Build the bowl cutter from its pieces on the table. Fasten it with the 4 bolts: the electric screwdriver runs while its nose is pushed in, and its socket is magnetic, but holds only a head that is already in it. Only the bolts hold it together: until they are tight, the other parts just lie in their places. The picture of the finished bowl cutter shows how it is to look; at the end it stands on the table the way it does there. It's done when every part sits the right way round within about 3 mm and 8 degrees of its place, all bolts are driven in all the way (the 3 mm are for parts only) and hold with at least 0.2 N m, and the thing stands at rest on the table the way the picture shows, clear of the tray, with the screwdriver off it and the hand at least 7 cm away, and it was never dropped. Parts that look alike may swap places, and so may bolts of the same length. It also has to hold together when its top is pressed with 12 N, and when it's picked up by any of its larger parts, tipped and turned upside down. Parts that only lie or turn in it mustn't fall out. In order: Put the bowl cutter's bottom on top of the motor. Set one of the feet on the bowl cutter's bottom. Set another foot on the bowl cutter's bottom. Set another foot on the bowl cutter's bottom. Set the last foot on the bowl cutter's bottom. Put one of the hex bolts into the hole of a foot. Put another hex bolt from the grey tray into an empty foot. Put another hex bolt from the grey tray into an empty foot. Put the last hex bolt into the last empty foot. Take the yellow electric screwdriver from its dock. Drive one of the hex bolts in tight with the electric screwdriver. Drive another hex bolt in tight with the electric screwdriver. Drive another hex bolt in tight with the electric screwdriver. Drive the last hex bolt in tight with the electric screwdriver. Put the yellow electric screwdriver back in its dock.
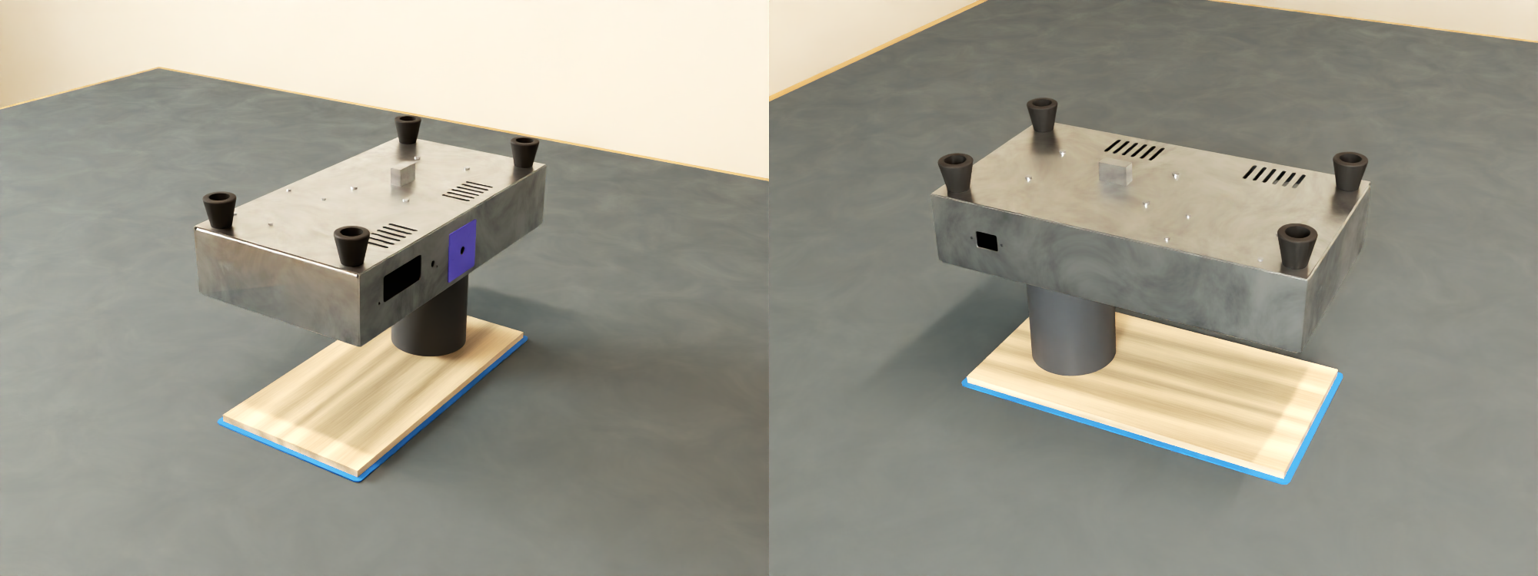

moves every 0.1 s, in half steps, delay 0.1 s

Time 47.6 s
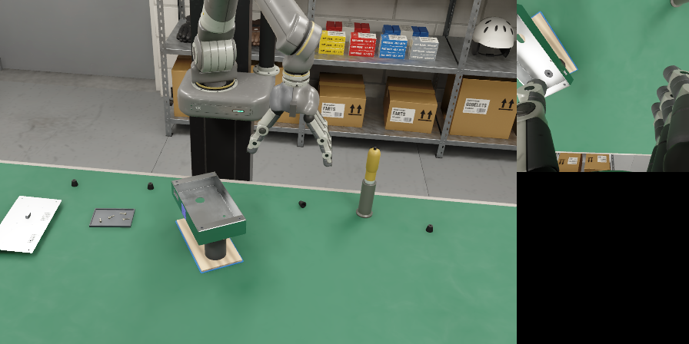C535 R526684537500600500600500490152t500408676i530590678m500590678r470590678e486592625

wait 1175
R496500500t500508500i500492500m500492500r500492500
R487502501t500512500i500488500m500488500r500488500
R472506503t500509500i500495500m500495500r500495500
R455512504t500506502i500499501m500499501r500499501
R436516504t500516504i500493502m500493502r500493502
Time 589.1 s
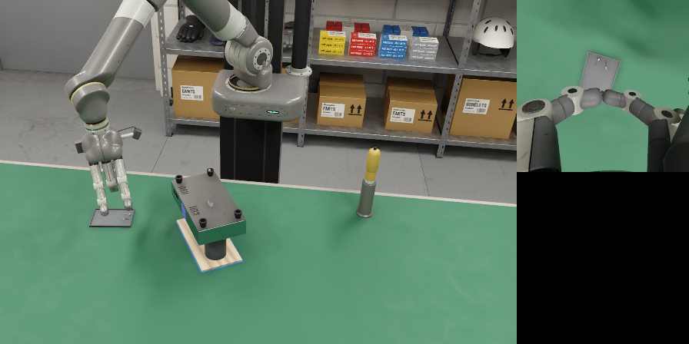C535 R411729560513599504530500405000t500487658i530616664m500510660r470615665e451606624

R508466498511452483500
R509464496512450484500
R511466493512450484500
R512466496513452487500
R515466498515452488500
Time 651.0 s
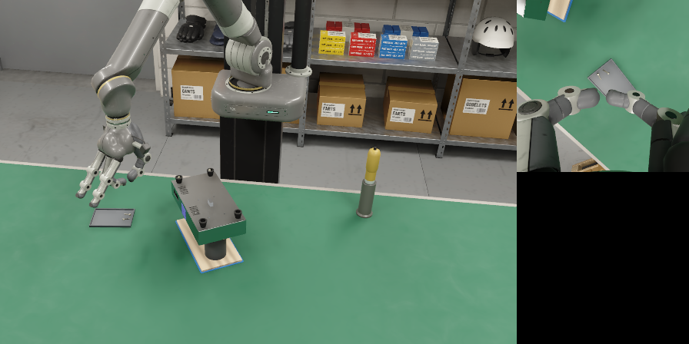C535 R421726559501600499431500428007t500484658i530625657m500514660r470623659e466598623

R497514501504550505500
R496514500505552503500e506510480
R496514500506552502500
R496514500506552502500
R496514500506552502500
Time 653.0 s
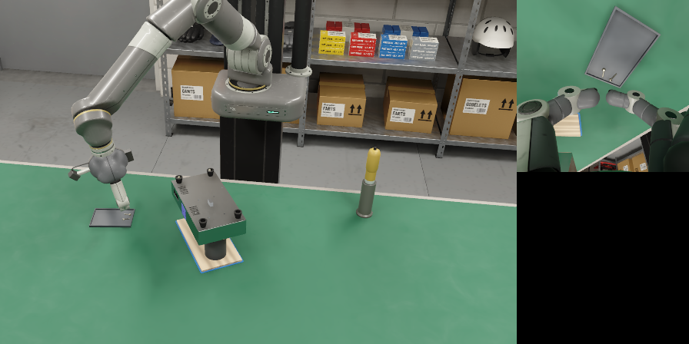C535 R417744557515599508461498592007t500484658i530625657m500514660r470623659e467615600

R496538500
R498526499499500502500
R500512500
R502504501500500500500
hold
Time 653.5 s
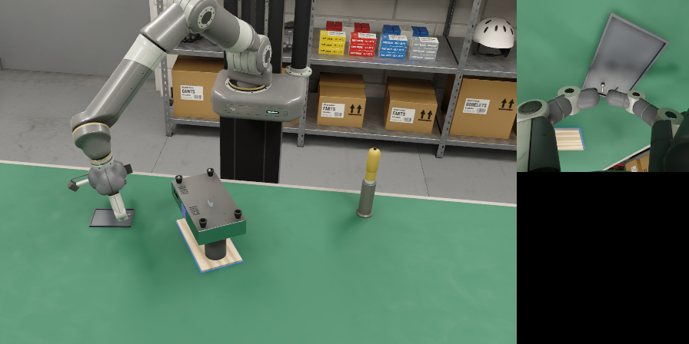C535 R416752557515599508464498593007t500484658i530625657m500514660r470623659e464620598

hold
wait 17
R500502500
R502504501
R502510501
R502514501
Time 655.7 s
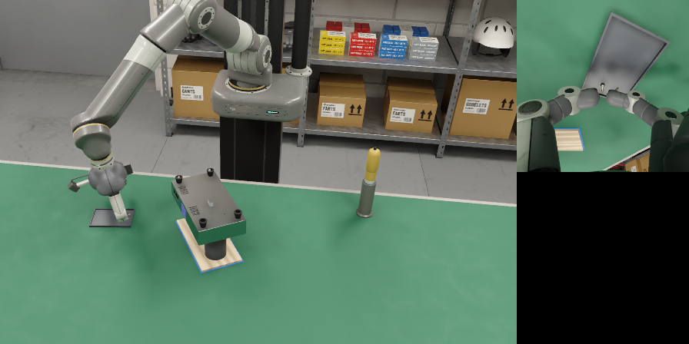C535 R416753557515598508464498593007t500484658i530625657m500514660r470623659e464620597

R503516502
R503518502
R502516501
R500512500
R500508500
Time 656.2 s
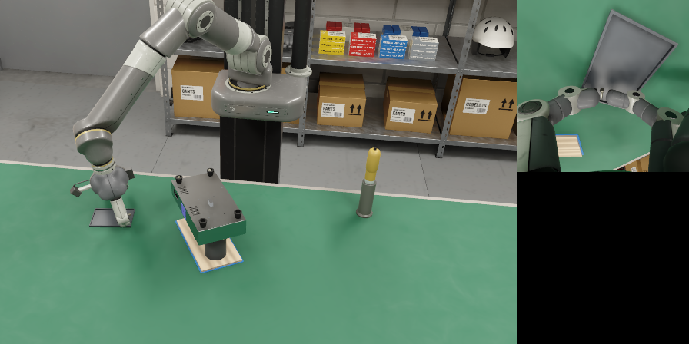C535 R416757558516598508464498593007t500484658i530625657m500514660r470623659e463623596

R502506501
hold
hold
hold
hold
Rt500499501
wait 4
R500500500
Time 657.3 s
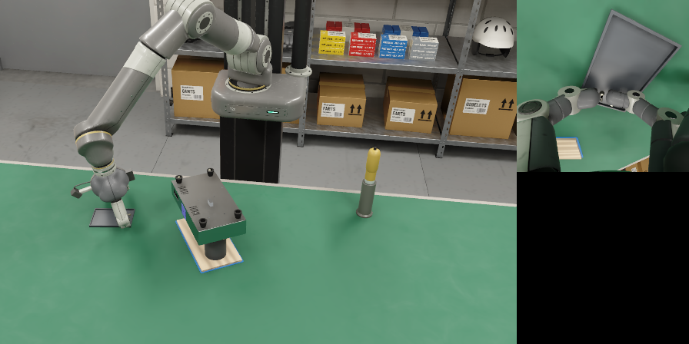C535 R416758558516599507464499593007t500484658i530625657m500514660r470623659e462623596

Rt500502501m500497500
Rt500505500m500495500
Rm500495500
R500500500t500505500m500495500
Rt500501500m500499500
Rt500500499i500498502m500498499r500500499
Ri500496503r500499500
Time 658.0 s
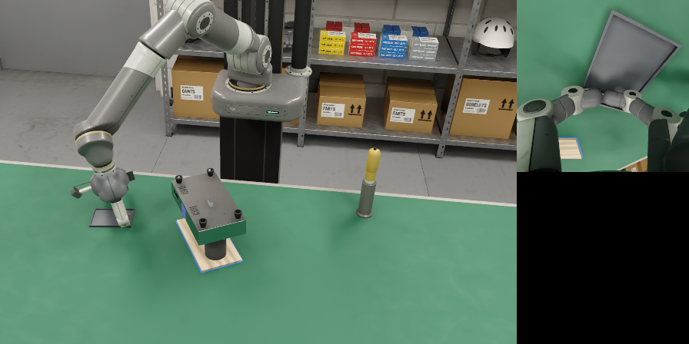C535 R416758558515599508464499593000t500487659i530625657m500510661r470623659e463623596

Ri500496504r500499501
Rm500499499
Ri500497502
Ri500498501r500501499
Ri500499501
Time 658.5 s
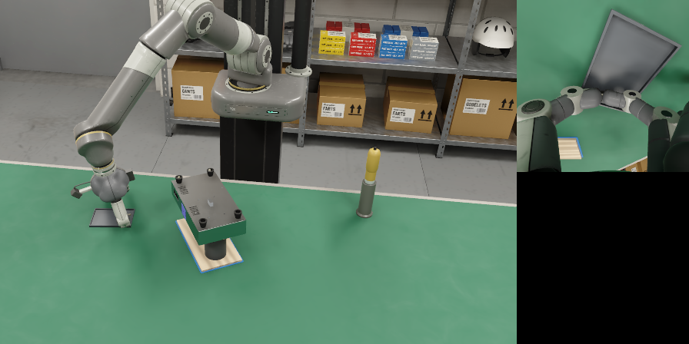C535 R416758558515598508464498593000t500487658i530620661m500510660r470621661e463623596

Ri500499501
Rr500499500
Ri500499500r500499501
Ri500499501r500498502
hold
Rr500500499
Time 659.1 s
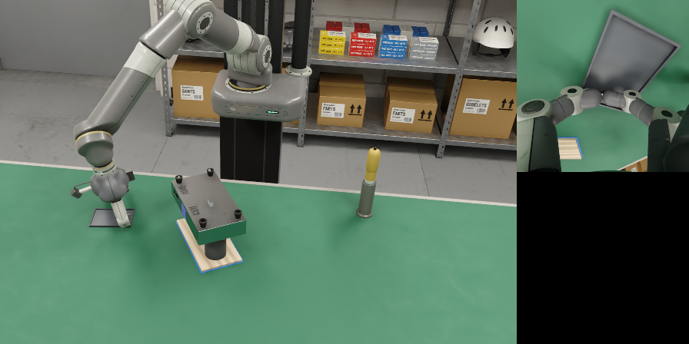C535 R416758558515599508464498593000t500487658i530619662m500510660r470620661e463623596

Ri500499500
Ri500501499
Ri500500499
Ri500499501
hold
hold
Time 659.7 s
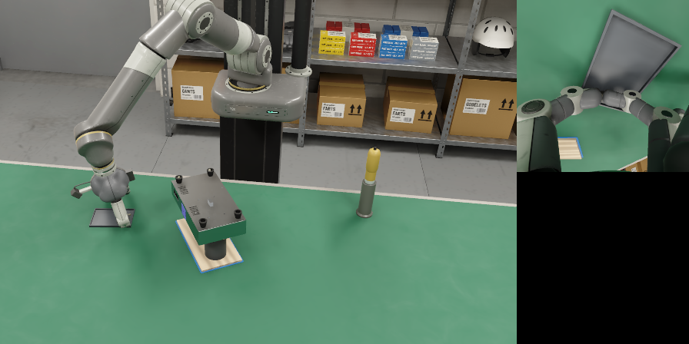C535 R416758558515599508464498593000t500487658i530619662m500510660r470615665e463623596

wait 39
R500498500
R500492500t500501499
R501482498i500498501r500505496
R505464496
R509446494499502502500i500499501
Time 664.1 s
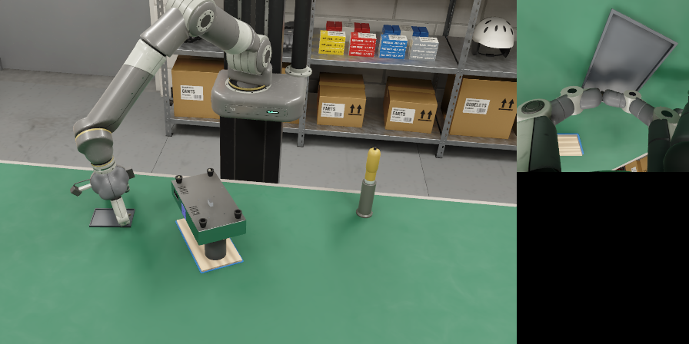C535 R417755557515599508464498593000t500487658i530617663m500510660r470615665e463622596

R515426491495512511500
R521410490492526523500
R527404487490528531500
R530408483493526533500e593432547
R532422480496522533500i500501499
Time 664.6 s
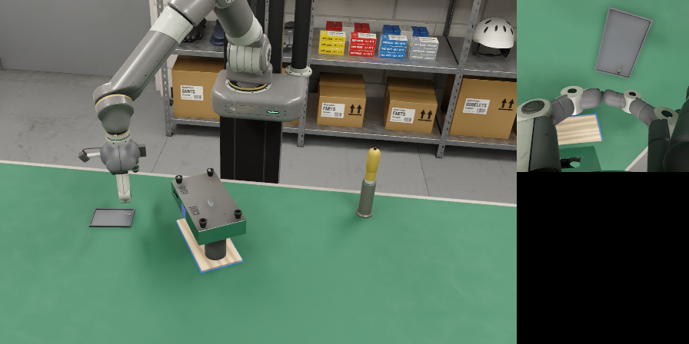C535 R421733554497600499481500598000t500487658i530617664m500510660r470617663e479606605

R536436478497516531500
R540446474500514531500
R545456470501514532500i500499501
R550464466502514530500
R553468465502512530500
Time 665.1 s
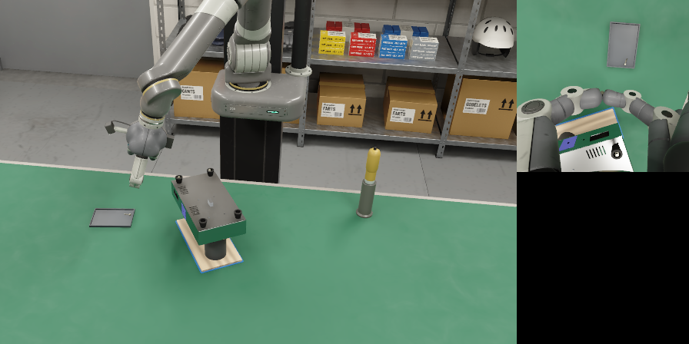C535 R432717547469595499497500600000t500487658i530617663m500510660r470617663e503598612

R558474461501512532500i500501499
R566480456501514536500
R574482450503514540500
R581486443505514544500i500499500e622588468
R585492440509512546500i500498501
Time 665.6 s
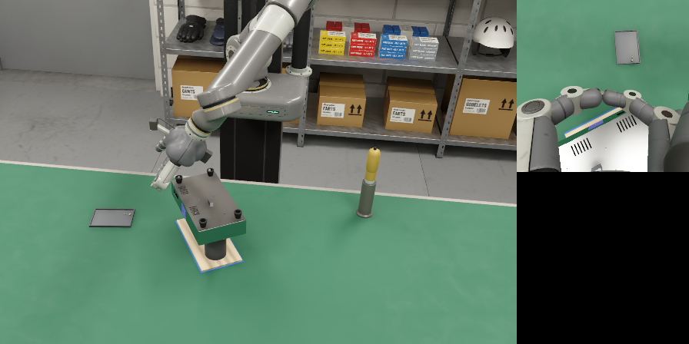C535 R449710535441581506510500600000t500487658i530618663m500510660r470617663e532608608

R585496438512510545500
R588500435517506544500
R587504437523504543500
R585510440524502537500
R576514447521500527500
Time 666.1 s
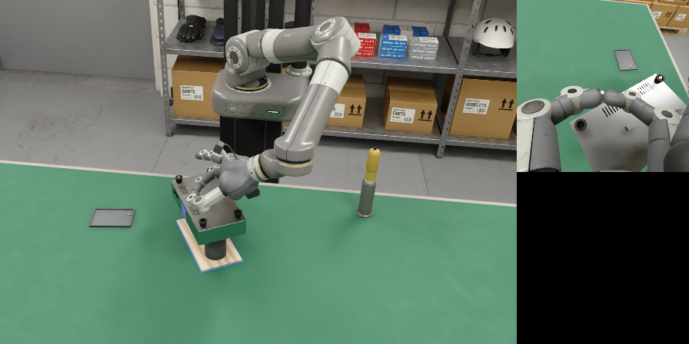C535 R472708518415550519518492598000t500487657i530616664m500510660r470617663e555640598

R564520455513500517500
R546526468
R526528481
R510524492502500501500
R501518498
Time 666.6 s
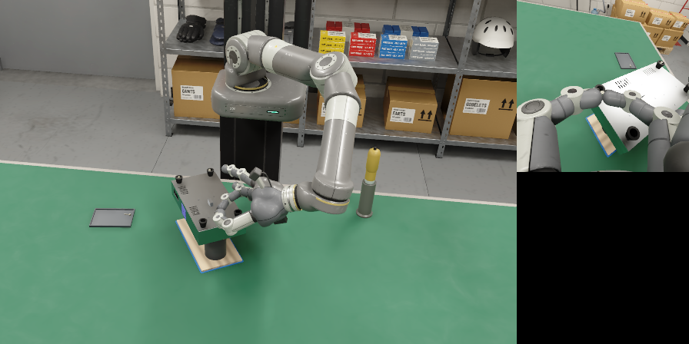C535 R485713509411539523519486597000t500487657i530616664m500510660r470617663e555660590

hold
hold
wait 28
Rt500501500
hold
hold
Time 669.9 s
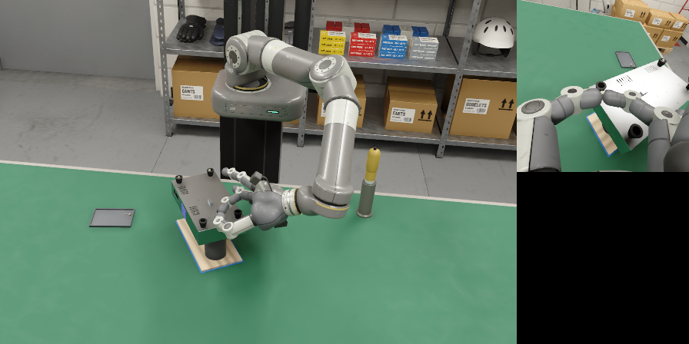C535 R485715509411538523519486597000t500487657i530616664m500510660r470617663e555662589

hold
hold
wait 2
R497500501
R494500501
R490500501
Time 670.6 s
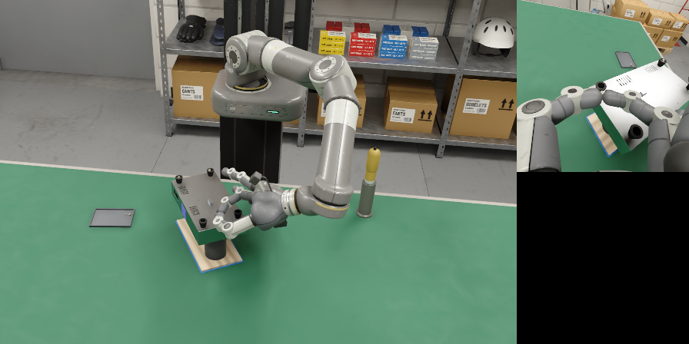C535 R485715509411538523519486597000t500487658i530616664m500510660r470617663e555662589

R485500502
R479502503
R478502505
R478500505
R479500503
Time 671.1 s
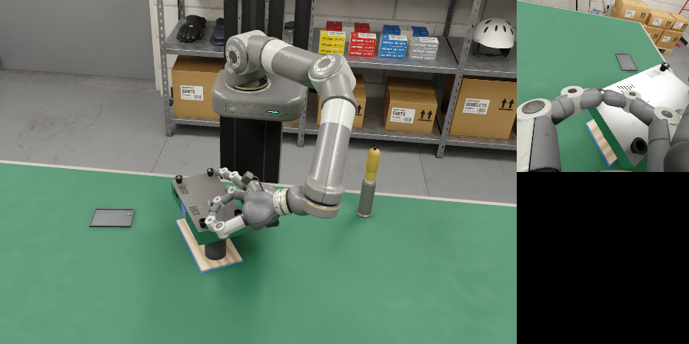C535 R480715510411538523519486597000t500487658i530616664m500510660r470617663e554661589

R482504503
R486508503
R492508502
R497506501
hold
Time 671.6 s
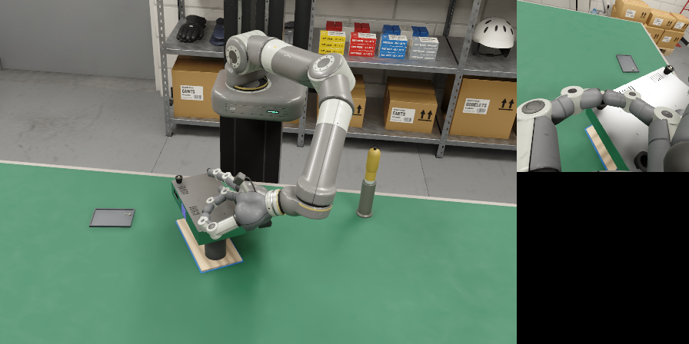C535 R476717511411538523519486597000t500487658i530616664m500510660r470617663e554661589

R500502500
hold
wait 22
Rt500501499
hold
hold
